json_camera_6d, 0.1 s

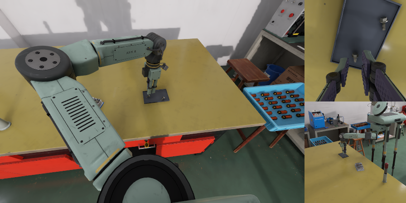R -12 -70 667, -10 66 74, 43 70 -57, 22. Base. Camera 537, 0 -63 -77
{"arm": {"position": [-0.012, -0.070, 0.667], "rotation": [0.896, -0.264, 0.357, 0.433, 0.699, -0.569], "gripper": 0.022}, "base": [0.000, 0.000, 0.000]}

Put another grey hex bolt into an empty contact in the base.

{"arm": {"position": [-0.011, -0.068, 0.670], "rotation": [0.891, -0.277, 0.360, 0.445, 0.693, -0.567], "gripper": 0.022}, "base": [0.000, 0.000, 0.000]}
